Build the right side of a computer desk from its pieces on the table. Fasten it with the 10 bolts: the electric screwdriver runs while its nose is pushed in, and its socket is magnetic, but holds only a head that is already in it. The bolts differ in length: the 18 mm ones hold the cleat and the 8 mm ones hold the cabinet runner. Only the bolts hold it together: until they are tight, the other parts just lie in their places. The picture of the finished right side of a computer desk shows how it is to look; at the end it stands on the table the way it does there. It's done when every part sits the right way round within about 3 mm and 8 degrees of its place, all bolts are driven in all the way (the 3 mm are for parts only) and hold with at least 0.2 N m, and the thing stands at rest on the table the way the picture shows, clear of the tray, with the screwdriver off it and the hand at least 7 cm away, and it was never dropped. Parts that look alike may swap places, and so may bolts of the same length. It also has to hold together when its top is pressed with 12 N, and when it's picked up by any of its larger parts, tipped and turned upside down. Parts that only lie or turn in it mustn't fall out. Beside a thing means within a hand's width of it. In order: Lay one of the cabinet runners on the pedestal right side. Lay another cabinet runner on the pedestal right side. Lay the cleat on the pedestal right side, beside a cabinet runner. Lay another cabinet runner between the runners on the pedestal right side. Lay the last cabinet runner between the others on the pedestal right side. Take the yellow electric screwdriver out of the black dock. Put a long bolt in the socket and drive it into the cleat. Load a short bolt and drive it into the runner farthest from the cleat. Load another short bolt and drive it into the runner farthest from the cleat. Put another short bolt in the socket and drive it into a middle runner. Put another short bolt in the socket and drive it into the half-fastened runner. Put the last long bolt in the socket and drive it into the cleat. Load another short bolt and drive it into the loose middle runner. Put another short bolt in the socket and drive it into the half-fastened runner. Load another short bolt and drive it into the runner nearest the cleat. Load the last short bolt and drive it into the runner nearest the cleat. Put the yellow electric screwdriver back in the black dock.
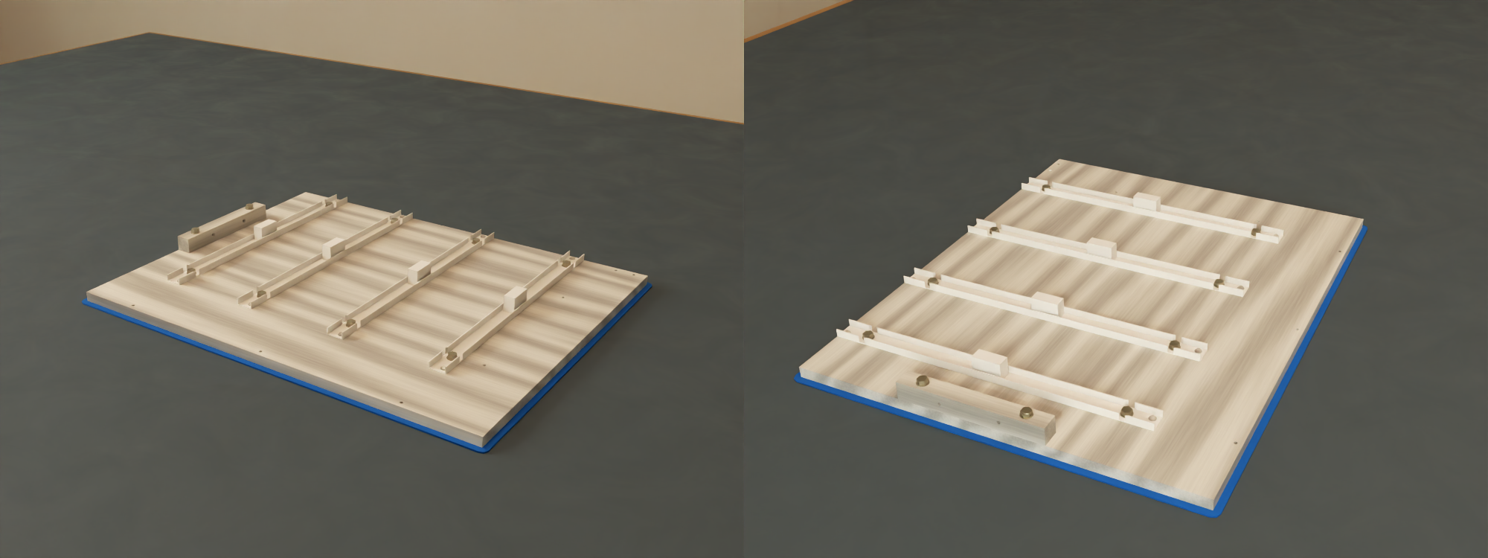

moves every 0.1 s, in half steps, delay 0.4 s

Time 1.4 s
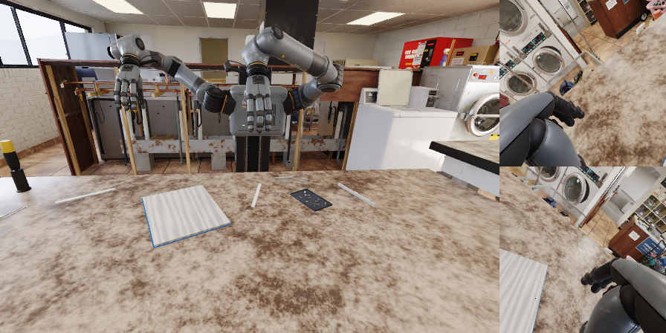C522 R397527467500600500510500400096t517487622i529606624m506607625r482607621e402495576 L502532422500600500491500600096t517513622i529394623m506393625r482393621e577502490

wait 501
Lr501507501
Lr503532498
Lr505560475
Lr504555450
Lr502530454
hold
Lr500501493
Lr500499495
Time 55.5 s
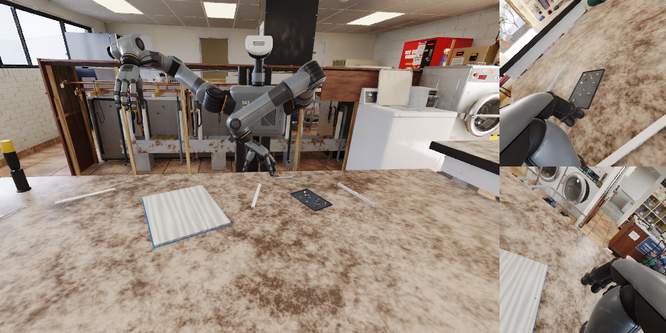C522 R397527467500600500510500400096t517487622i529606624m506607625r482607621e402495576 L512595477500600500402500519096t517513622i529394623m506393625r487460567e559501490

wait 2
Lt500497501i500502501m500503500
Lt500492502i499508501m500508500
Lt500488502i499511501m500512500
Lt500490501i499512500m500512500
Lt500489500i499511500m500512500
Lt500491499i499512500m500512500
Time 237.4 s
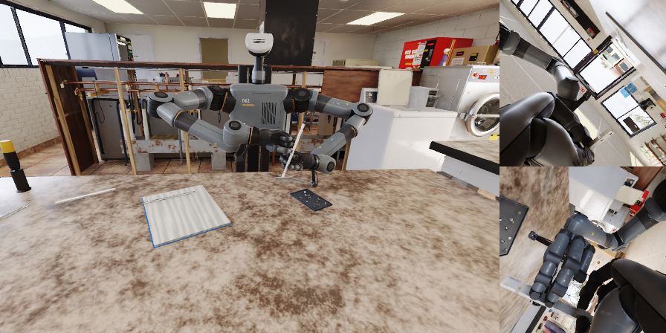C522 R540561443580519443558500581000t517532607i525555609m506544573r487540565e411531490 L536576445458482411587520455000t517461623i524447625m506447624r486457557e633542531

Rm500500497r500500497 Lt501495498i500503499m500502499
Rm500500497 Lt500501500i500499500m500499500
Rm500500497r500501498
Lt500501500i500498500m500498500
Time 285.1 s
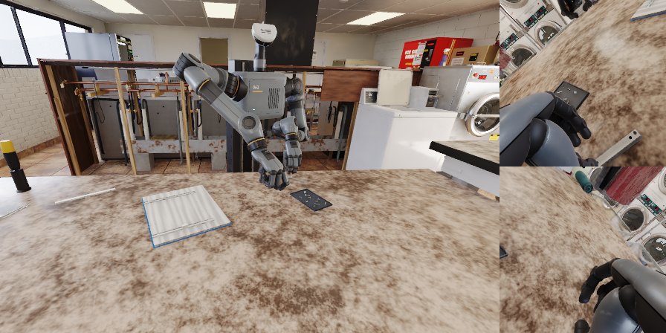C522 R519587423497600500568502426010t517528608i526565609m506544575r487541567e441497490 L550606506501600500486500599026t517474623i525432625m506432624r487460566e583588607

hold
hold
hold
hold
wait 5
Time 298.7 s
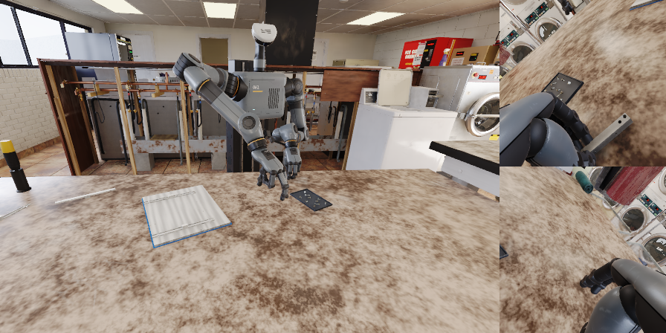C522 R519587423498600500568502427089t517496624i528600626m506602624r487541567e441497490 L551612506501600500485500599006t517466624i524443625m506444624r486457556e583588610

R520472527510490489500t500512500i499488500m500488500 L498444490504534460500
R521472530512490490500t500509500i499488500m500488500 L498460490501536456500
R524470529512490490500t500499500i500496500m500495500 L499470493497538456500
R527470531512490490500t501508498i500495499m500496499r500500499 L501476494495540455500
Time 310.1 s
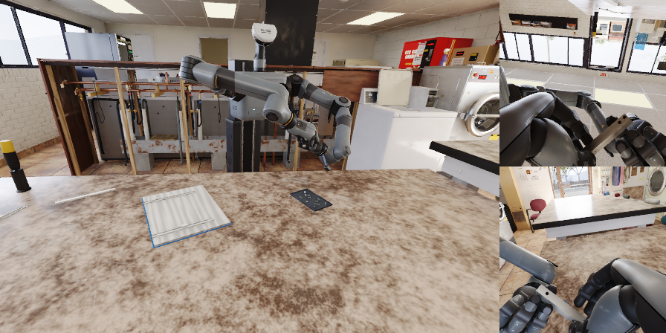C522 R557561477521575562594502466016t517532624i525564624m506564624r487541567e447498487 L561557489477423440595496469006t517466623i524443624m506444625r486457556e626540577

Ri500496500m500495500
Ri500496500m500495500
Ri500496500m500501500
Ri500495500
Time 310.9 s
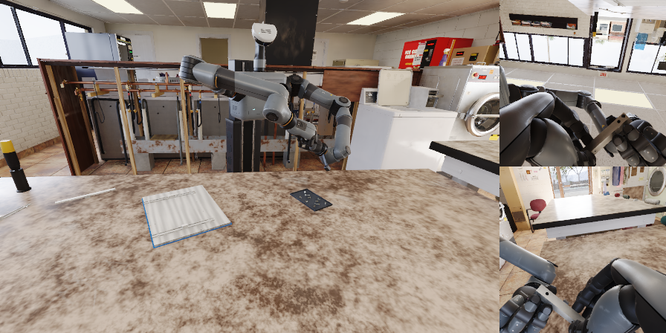C522 R557561477521575562594502466009t516530624i524556625m506556625r487541567e447498487 L561557489477423440595496469006t517466623i524443625m506444625r486457556e626540577

Rr500500497
Rt501513496r500500497 Lt501492498i500504499m500504499
Rr500500497 Lt500499500i500501500m500501500
Rr500500497 Lt500501500i500499500m500499500
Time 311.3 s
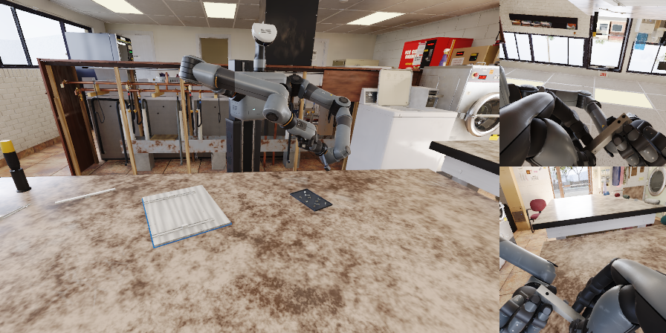C522 R557561477521575562594502466006t517533624i524556624m506555625r487541565e447498487 L561557489477423440595496469006t517466623i524443625m506444625r486457556e626540577

Rr500500497 Lt500501500i500499500m500498500
Lt500502500i500498500
Rr500501498 Li500497500m500497500
Rr500501498 Lt500502500
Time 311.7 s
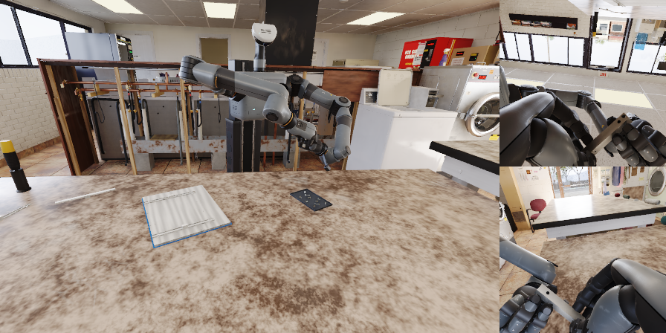C522 R557561477521575562594502466006t516533624i524556624m506555625r487541561e447498487 L561557489477423440595496469008t517467624i524442625m506443625r486457556e626540577

hold
Rr500501499 Lt500500499m500498500r500501502
Lt500499500r500501505
Lt500502500i500496500m500496500r500503506
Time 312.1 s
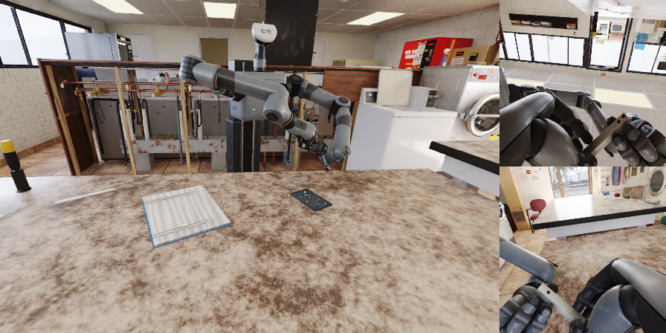C522 R557561477521575562594502466006t516533623i524556624m506555625r487541558e447498487 L561557489477423440595496469014t517469624i525439625m506440625r486457556e626540577

Lt500505500i501494500m500494500r500502506
Lr500501505
Lr500500504
Rm500492497
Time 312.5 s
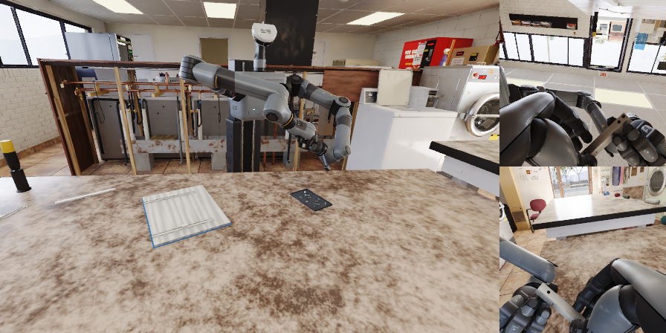C522 R557561477521575562594502466006t516533623i524556624m506555625r486542557e447498487 L561557489477423440595496469016t517470624i525437625m506437625r487459561e626540577

hold
L501502503
Rm500493496 L500506504
L502512510
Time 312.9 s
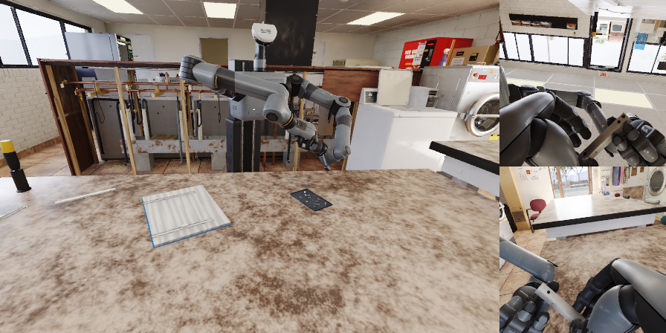C522 R557561477521575562594502466006t516533624i524556624m506555625r486542557e447498487 L561557489477423440595496469025t517474623i525432625m506432625r487460566e626540577

L504520515
L506524519
L506524519
L506520514
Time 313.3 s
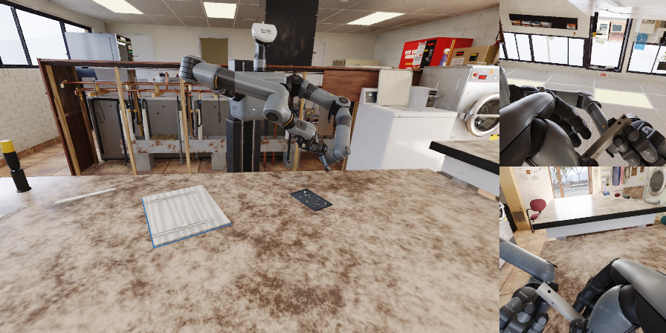C522 R557561477521575562594502466006t516533624i524556624m506555625r486542557e447498487 L561558490477423440595496469026t517474623i525432625m506432625r487460566e626541578

hold
L501502503
hold
hold
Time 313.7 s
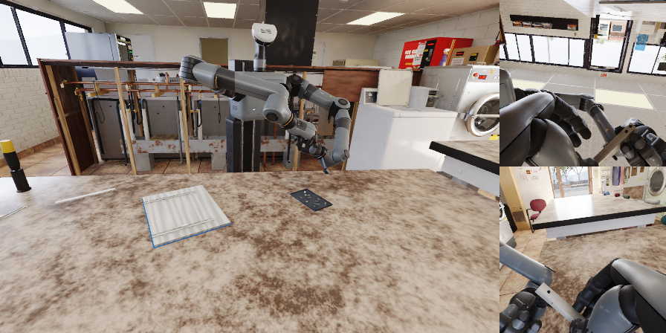C522 R557561477521575562594502466006t516533624i524556624m506555625r486542557e447498487 L563563494477423440595496469026t517474623i525432625m506432625r487460566e626543579

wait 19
Rm500492496
hold
hold
hold
hold
hold
hold
hold
hold
hold
hold
hold
hold
hold
hold
hold
hold
hold
R498496499 L501504503
R495488491 L506514512
R488484483499500502500 L517522519503496499500
R476486473496504503500 L545520517511482496500
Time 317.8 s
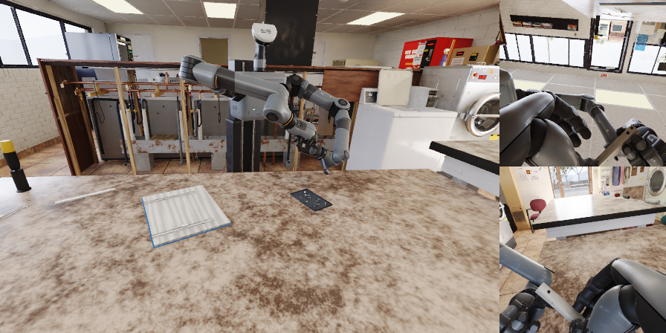C522 R557561477521575562594502466006t516533624i524556624m506555624r486542557e447498487 L563564494477423440595496469026t517474623i525432625m506432625r487460566e626543580

R462494464493506501500 L568512511521470494500
R448504461490508502500e467490517 L581504506528464493500
R438514459489512504500 L587496500531460495500
R432520456488514506500 L590492497535456497500
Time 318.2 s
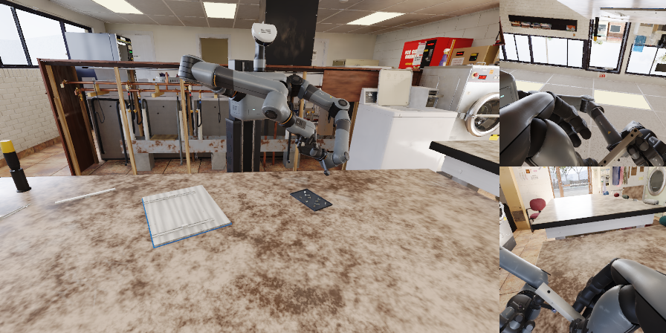C522 R554558473521576561593503465006t516533624i524556624m506555624r486542557e445497488 L568568497480426436597496475026t517474623i525432625m506432625r487460566e628543584

R432524456488512506500 L590490497538454500500
R436524458488512506500 L591488500538452505500
R437524456488512506500 L590488502536452509500
R433524454489512508500e475494519 L588490503535452510500
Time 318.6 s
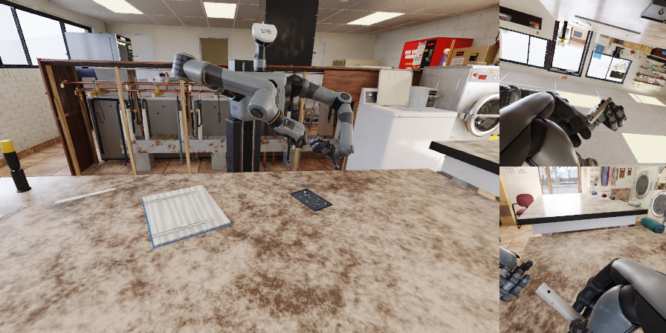C522 R541561463524581553590502457006t516533624i524556624m506555624r486542557e436496492 L588568497501444417600495504026t517474623i525432625m506432625r487460566e635533600

R432522452489514508500 L587490500535452515500
R432520452488514507500 L585488499533452518500e498470537
R432524452488512507500e481500515 L581486502531452519500
R434522452489512508500 L580488505529452523500e498480521
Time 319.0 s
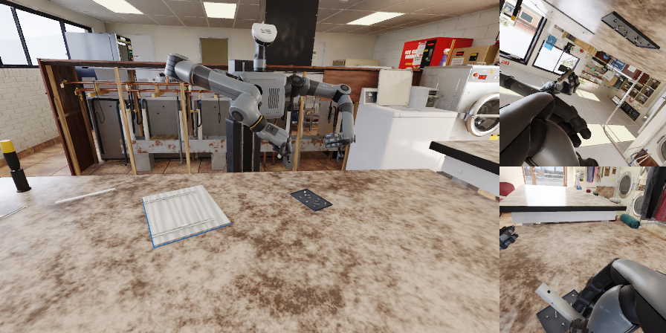C522 R527567453524587544586502448006t516533624i524556624m506555624r486542557e430496497 L609566497535470411592494539026t517474623i525432625m506432625r487460566e637524615

R436522453489514508500 L575492505527452527500
R435518455489514508500 L573488505524450529500
R433522459489512508500 L568492506521450530500
R432520458489512508500 L567490508518450531500
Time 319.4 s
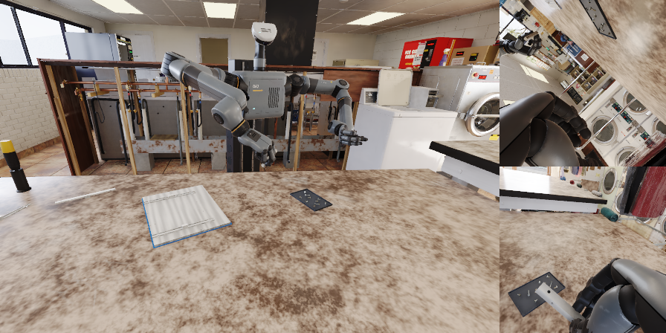C522 R512572442523591534580502440006t516533624i524556624m506555624r486542557e425496500 L628565498568499426573494568026t517474623i525432625m506432625r487460566e637518622

R431522455491512509500 L567488508517448535500
R431522453491512509500 L566486510514448536500
R437522456489514508500 L565486514509450536500e502476477
R436522458491514509500e499502502 L563488517507450537500
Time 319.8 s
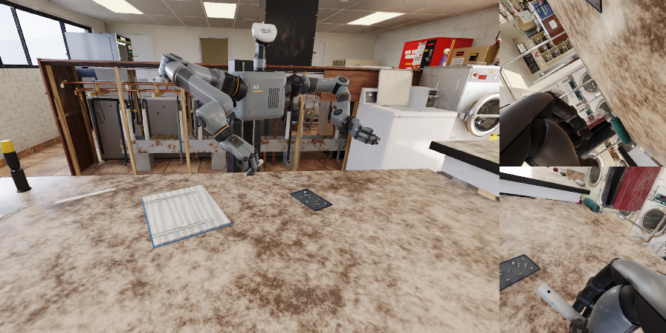C522 R497576432521595524573501432006t516533624i524556624m506555624r486542557e422496502 L644564500586527457546495589026t517474623i525432625m506432625r487460566e637514621

R435522460490512511500 L562490519502450537500e499484479
R435524460490512511500e500514500 L558490522500450538500
R435522455491514509500 L558484523495450538500
R435526460491514509500 L552492530491450538500
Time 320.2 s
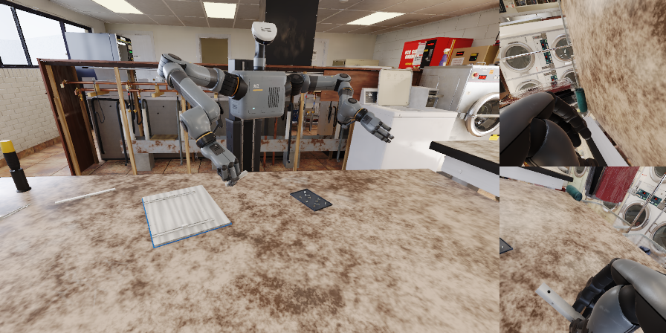C522 R482581422517597515566501425006t516533624i524556624m506555624r486542557e422497502 L659562505584554493511495599026t517474623i525432625m506432625r487460566e637510617

R436528462492512512500 L553492532490450535500
R438524459492512512500 L551492538486452533500
R440526455493512510500 L547494541482452533500
R445532458493512510500 L545492544478450532500
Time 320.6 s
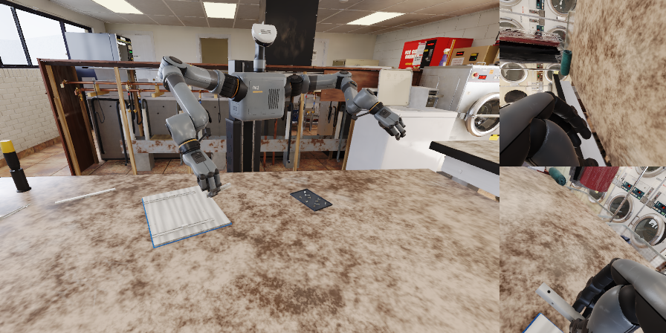C522 R468587412511599508558500419006t516533624i524556624m506555624r486542557e422500502 L670561511562576519475497597026t517474623i525432625m506432625r487460566e637506615

R455538465494510508500 L543490545477452529500
R468542475495506506500 L536490549474452525500
R483544485 L531490551471452524500
R494546495499502502500e519522485 L526492552470454521500
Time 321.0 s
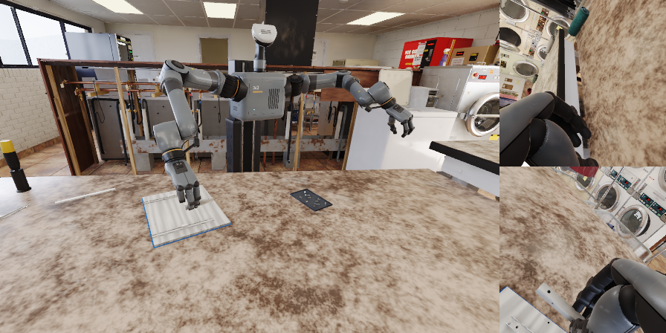C522 R455593402503600502551500414006t516533624i524556624m506555624r486542557e425504498 L680560520532592525441498581026t517474623i525432625m506432625r487460566e636505618

R498544499 L523494549472460516500
R502534501 L516498536480470510500
R501524503 L509500522488480507500
R502512501
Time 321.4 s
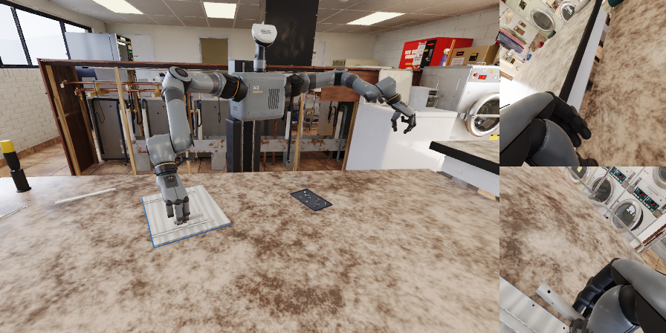C522 R450602399501600500548500412006t516533624i524556624m506555624r486542557e428509495 L686558529509599513419500558026t517474623i525432625m506432625r487460566e635502624

hold
L500500500500500500500
R498498499
hold
